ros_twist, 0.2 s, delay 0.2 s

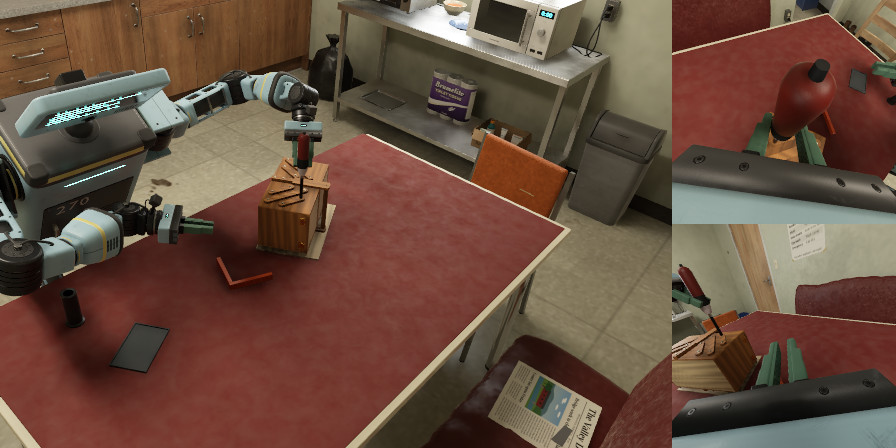R 465 141 240, 68 73 -10, 73 -68 0, 11. L 456 491 303, 54 -50 -67, -68 -73 0, 33. Base. Camera 1482 -586 1174, -51 63 -59, 73 68 8

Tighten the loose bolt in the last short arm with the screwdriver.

right_twist: {linear: {x: -0.003, y: -0.002, z: 0.017}, angular: {x: 0.00, y: 0.00, z: 0.00}}
right_gripper: {position: 0.011}
left_twist: {linear: {x: -0.002, y: -0.004, z: 0.008}, angular: {x: 0.00, y: 0.00, z: 0.00}}
left_gripper: {position: 0.023}
cmd_vel: {linear: {x: 0.000, y: 0.000}, angular: {z: 0.00}}
